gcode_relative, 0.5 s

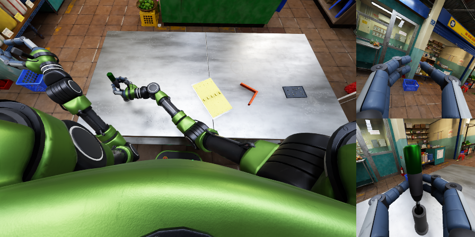R 518 389 939, 49 87 -5, 87 -49 -3, 23, tips 0 -20 144, 12 20 146, -12 20 146. L 433 612 1226, 24 95 22, 92 -29 28, 19, tips 0 19 145, 12 -18 146, -12 -17 146. Base. Camera 89 6 1539, 36 2 -93, 6 -100 0

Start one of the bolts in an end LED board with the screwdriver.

T1 G91 G1 X-0.9 Y2.0 Z38.2 A0.0 B0.0 C0.0 S8.5
T2 G91 G1 X0.0 Y0.0 Z0.0 A0.0 B0.0 C0.0 S19.2
